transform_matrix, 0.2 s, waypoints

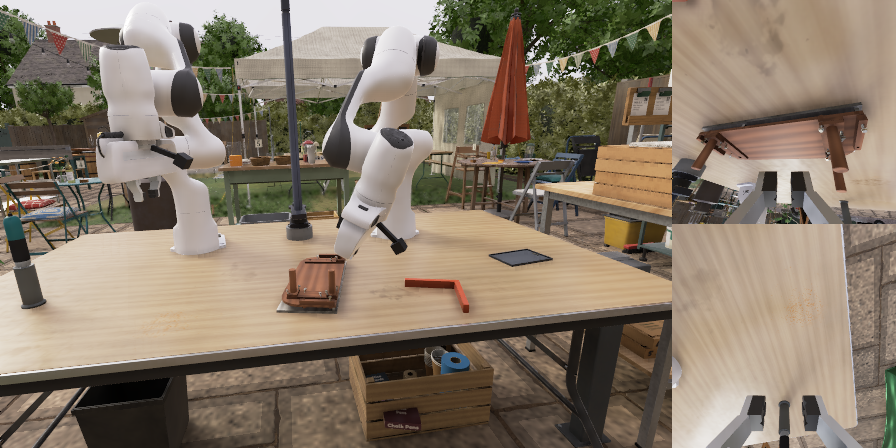R 520 -329 270, 0 0 -100, 96 -28 0, 30. L 537 105 115, -31 -27 -91, 83 -54 -12, 11. Camera 1301 -38 380, -96 13 -25, 14 99 -3
right matrix: 0.279 0.960 -0.002 0.520 0.960 -0.279 0.004 -0.329 0.003 -0.003 -1.000 0.270; gripper: 0.030
left matrix: 0.462 0.831 -0.310 0.537 0.796 -0.543 -0.269 0.105 -0.392 -0.123 -0.912 0.115; gripper: 0.011

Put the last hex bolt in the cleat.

right matrix: 0.279 0.960 -0.001 0.520 0.960 -0.279 0.003 -0.329 0.002 -0.002 -1.000 0.271
left matrix: 0.296 0.892 -0.341 0.500 0.894 -0.384 -0.230 0.143 -0.336 -0.237 -0.912 0.122
